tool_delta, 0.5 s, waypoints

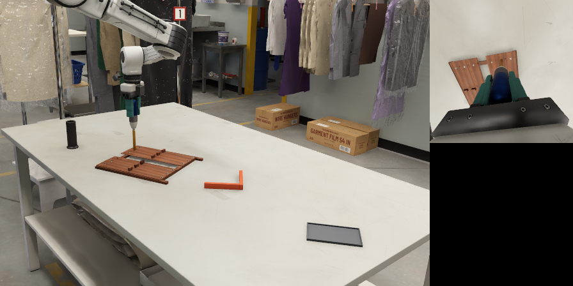R -312 475 1777, 0 100 1, 42 -1 91, 34. Base. Camera 644, 1 32 95, 100 -3 0

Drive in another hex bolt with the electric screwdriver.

R488454506467507500466 B500500500
